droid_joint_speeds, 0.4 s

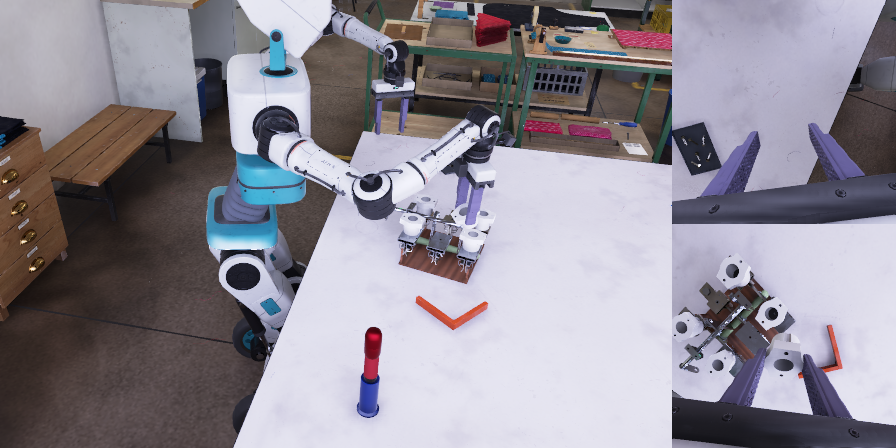R joints 80 55 -58 84 86 -109 22, 507 -356 237, 3 11 -99, 10 -99 -10, 52. L joints 118 46 -115 106 -72 81 -29, 442 223 202, -1 0 -100, -99 -13 1, 72. Torso joints 336. Base. Camera -17 -1580 1041, 13 82 -55, 99 -14 2

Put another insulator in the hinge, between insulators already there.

[0.16, -0.36, -0.57, -0.50, 0.42, -0.01, 0.84, 0.67, -0.07, 0.00, -0.04, 0.03, -0.07, -0.08, 0.02, 0.44, 0.040, 0.000, 0.000, 0.000]
